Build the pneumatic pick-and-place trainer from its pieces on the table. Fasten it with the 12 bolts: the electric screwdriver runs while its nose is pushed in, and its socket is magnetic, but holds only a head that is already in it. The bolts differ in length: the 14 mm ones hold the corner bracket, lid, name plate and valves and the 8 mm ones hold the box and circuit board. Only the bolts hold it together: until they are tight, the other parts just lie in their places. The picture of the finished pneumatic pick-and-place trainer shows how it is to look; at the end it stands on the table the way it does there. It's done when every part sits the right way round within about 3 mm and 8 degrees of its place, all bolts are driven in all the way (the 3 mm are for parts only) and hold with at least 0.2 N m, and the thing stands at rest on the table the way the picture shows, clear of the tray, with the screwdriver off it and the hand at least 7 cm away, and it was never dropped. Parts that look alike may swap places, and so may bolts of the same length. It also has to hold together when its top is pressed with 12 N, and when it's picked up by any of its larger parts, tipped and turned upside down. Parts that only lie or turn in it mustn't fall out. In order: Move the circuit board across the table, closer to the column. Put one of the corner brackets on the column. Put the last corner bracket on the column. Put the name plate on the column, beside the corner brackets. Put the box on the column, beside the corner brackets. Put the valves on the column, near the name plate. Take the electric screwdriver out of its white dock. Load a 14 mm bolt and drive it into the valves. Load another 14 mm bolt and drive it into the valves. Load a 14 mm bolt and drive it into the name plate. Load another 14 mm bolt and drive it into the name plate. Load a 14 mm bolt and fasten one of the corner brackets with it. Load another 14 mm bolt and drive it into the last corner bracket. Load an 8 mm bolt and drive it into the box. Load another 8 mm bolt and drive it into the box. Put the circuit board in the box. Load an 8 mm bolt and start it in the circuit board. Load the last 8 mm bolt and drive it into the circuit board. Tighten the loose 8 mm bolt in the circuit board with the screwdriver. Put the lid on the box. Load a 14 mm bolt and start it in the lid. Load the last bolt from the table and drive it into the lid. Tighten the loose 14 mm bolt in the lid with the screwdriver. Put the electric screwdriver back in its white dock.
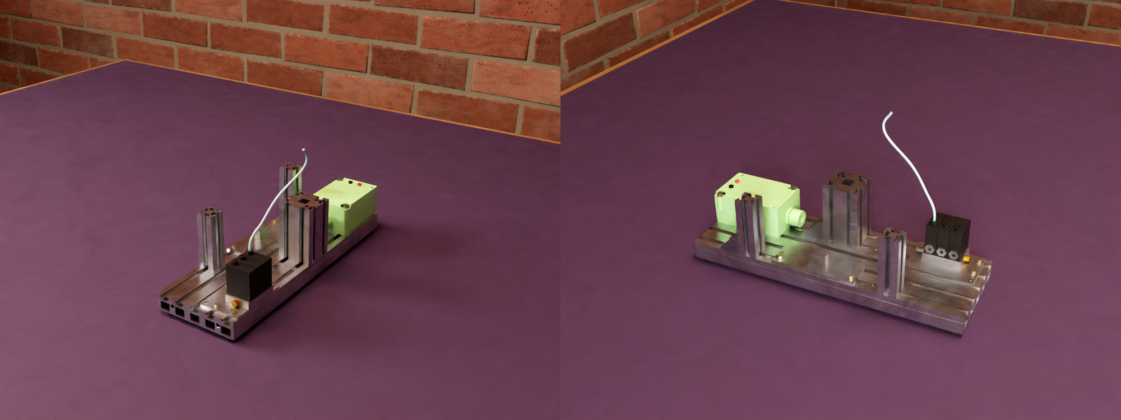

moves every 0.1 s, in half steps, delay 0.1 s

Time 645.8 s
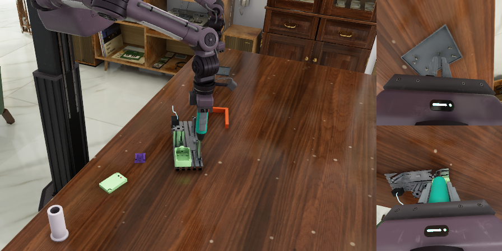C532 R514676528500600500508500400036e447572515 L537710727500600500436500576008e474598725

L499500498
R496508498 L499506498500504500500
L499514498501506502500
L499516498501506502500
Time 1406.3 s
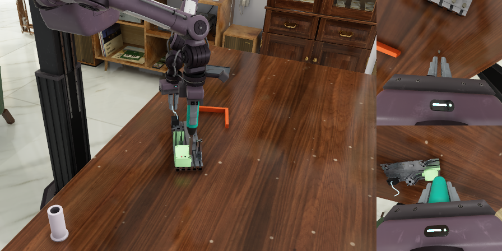C532 R505664518500600500508500400036e438562507 L489710613500600498405499469008e503603676

hold
R498498504
R498500504
R498502501
R498502501e506516500
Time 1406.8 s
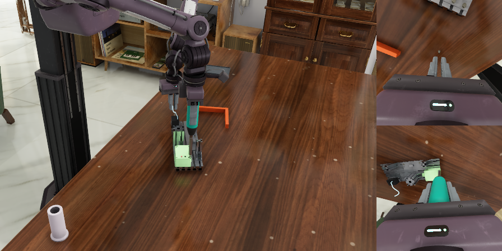C532 R506665518500600500508500400036e438563507 L489710613500600498405499469008e503603676

R497502503
R496502501
Re506512500
hold
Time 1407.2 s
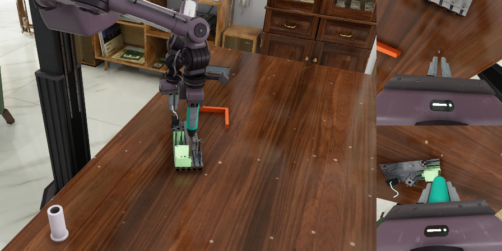C532 R505666518500600500508500400036e438565506 L489710613500600498405499469008e503603676

hold
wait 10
R500498503
R500502503
R500504503
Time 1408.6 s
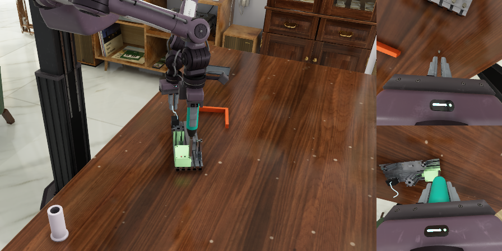C532 R506666518500600500508500400036e438566506 L489710613500600498405499469008e503602676

R498502501
R497500503
hold
hold
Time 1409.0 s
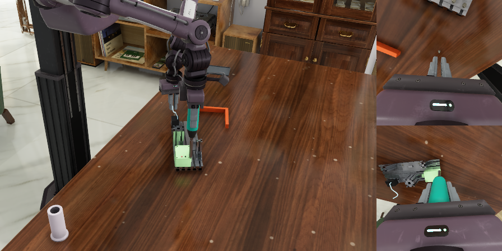C532 R506667518500600500508500400036e438566506 L489710613500600498405499469008e503602676

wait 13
R498500501
R500500500
R501500502
hold
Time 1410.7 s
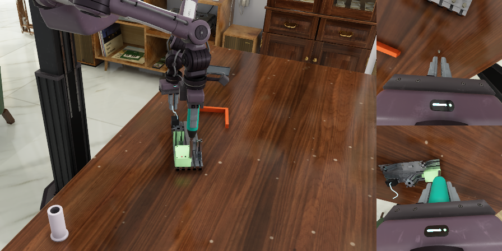C532 R506667518500600500508500400036e438567506 L489710613500600498405499469008e503602676

hold
R497500503
hold
R496498501
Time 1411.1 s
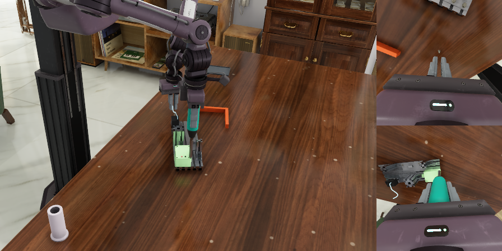C532 R506667518499600500508500400036e439567506 L489710613500600498405499469008e503602676

R496498498
hold
hold
hold
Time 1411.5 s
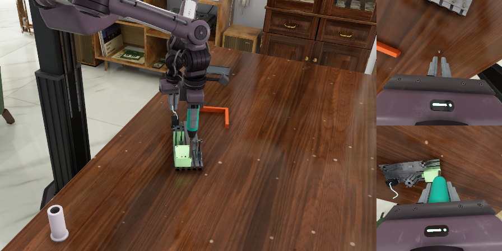C532 R506667518500600501508501400036e438567506 L489710613500600498405499469008e503602676

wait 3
R497500503
hold
R497498505
hold
hold
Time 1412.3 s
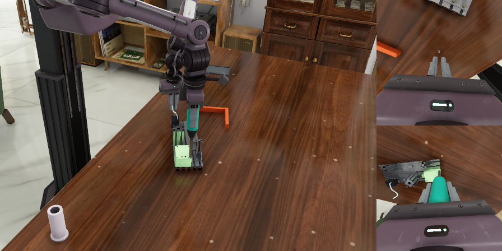C532 R506667518500600500508500400036e438566506 L489710613500600498405499469008e503602676

hold
R497498500
R497500500
hold
R498500501
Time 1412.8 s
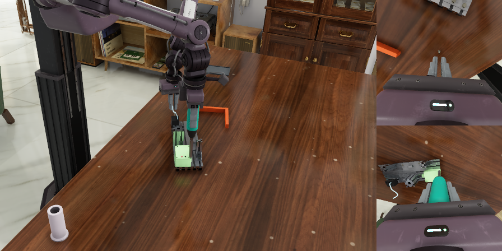C532 R506667518500600500508500400036e438566506 L489710613500600498405499469008e503602676

hold
hold
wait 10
R498502501
R497506503
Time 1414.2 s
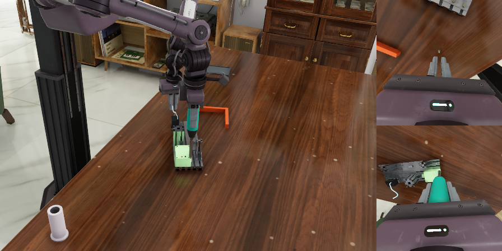C532 R506667518500600500508500400036e438567506 L489710613500600498405499469008e503602676

R497510503
R497510500
R497508500
hold
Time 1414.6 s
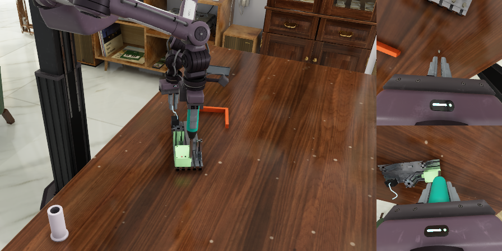C532 R506668518500600500508500400036e439567506 L489710613500600498405499469008e503602676

hold
R498508501
hold
hold
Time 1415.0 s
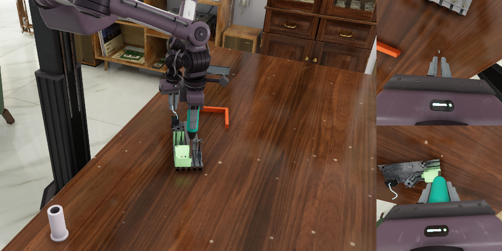C532 R506668518500600500508500400036e439567506 L489710613500600498405499469008e503602676

R497502503
R496498501
R496496501
hold
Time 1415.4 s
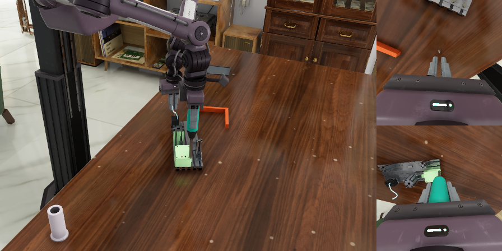C532 R506668518500600500508500400036e438567506 L489710613500600498405499469008e503602676

hold
hold
hold
hold
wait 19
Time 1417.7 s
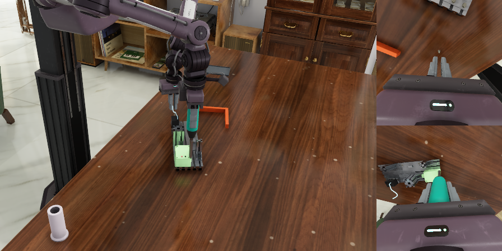C532 R506668518500600500508500400036e438567506 L489710613500600498405499469008e503602676

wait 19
R498500501 L498500501500500500492
R497494503 L500496494
R497486503 L504492486
R498474501 L509492477
R498462501 L510496468
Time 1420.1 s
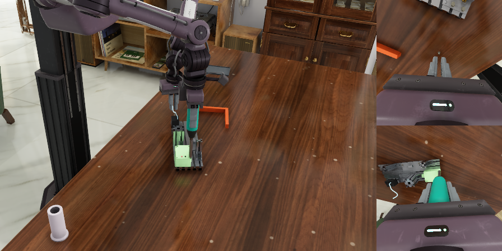C532 R506667518500600500508500400036e438566506 L489710612500600499405499469008e503602675

R497456503 L507504471
R495450504 L504512483
R498454504 L500516494
R498466504 L497518500500500500500
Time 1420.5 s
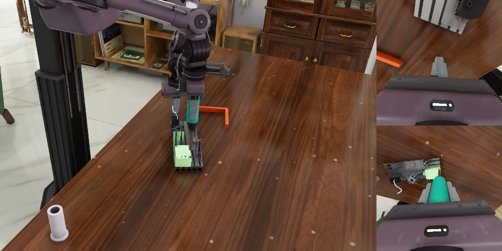C532 R505658518500600500508500400036e436562505 L491711606500600499405499469000e503603669

R500482503 L497512503
R498492501 L498504504
L500500506
L498498507
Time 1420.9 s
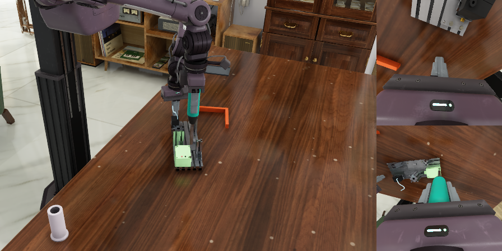C532 R506654519500600500508500400036e436561505 L491714605500600499405499469000e502605668

L497498508
L498498510
L496498511
L495496510500500500514
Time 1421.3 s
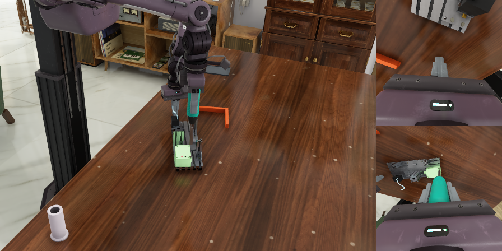C532 R506654518500600500508500400036e436561505 L491714607500600499405499469000e502605670

L495492510500500500509
L496488511
L495486515
L493484519
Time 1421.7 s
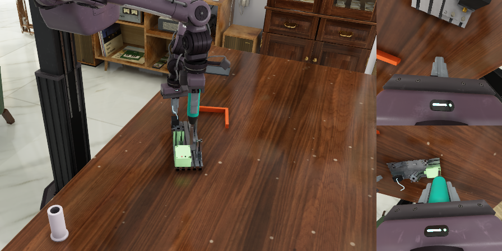C532 R506654518500600500508500400036e436561505 L490712609500600499405499469000e502604672

L491488521
L491494521
L492498515
hold
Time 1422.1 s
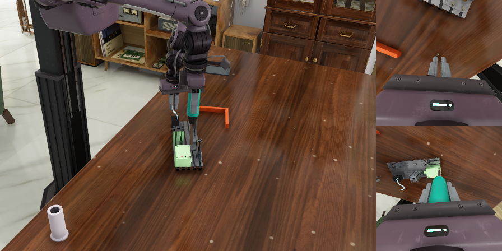C532 R506654519500600500508500400036e436561505 L489710613500600499405499469008e503602676

L497500503
hold
R497496503
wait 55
L498498501500504500500
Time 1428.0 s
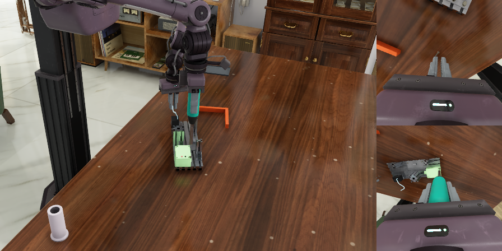C532 R506654519500600500508500400036e436561505 L489710614499600499405499469008e503602676

L501498502500512500500
L504500502500526500500
L506500500500542500500
L506500500499550498500
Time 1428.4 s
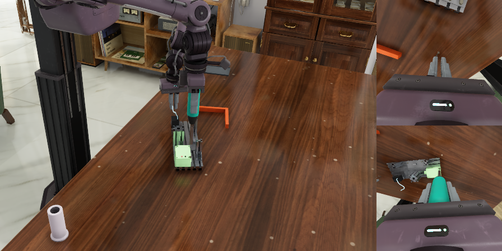C532 R506654519500600500508500400036e436561505 L489710614499600499402499479008e503601676

L506498500499548498500
L505498503500540500500
L503498503500526500500
L498498501500514500500
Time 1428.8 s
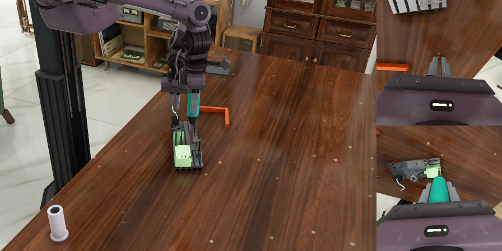C532 R506654519500600500508500400036e436561505 L491710614499600499401500515008e504599674

hold
hold
hold
hold
hold
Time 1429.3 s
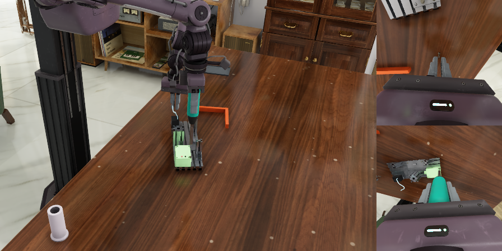C532 R506654519500600500508500400036e436561505 L491710614499600499402500521008e504598674

hold
L498500501
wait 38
L500506503500498500500
L500516506500492500500
L498520504500490500500
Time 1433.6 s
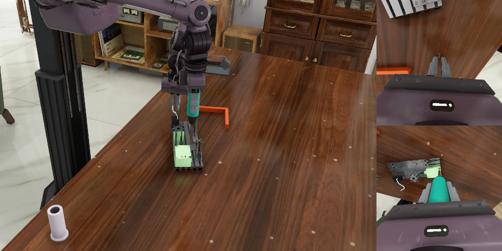C532 R506654519500600500508500400036e436561505 L491711614499600499402499519008e504599674

L498520501500492500500
L498516501
L498510501
hold
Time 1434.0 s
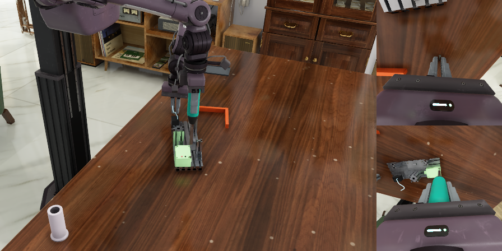C532 R506654519500600500508500400036e436561505 L491715614499600499401499515008e503601673

L498502504
L498500504500498500503
L498498501500498500503
L498500501499500498503
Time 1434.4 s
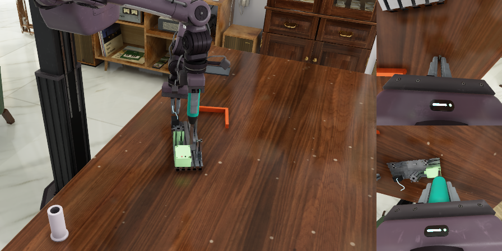C532 R506654519500600500508500400036e436561505 L491716614499600499401499514008e503602673

L498500501499500498503
L497500503500500500503
L497500503500500500497
hold
L497500497
